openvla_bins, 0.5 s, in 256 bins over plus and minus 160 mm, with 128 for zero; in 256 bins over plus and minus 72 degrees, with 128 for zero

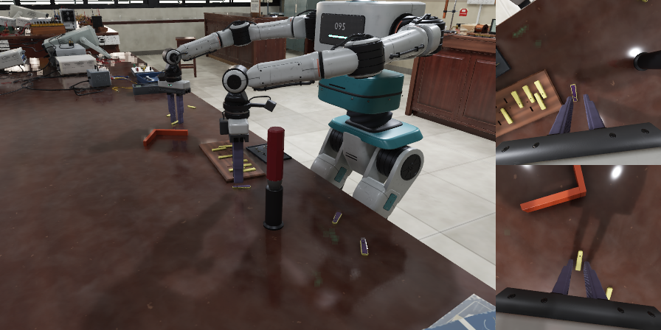R -296 -189 1605, 1 91 41, -89 -18 42, 27. L -27 28 1034, 0 92 40, 10 40 -91, 27. Base. Camera 489, 0 -91 -40

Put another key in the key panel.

128 128 128 128 128 128 0 128 128 128 128 128 128 53 128 128 128
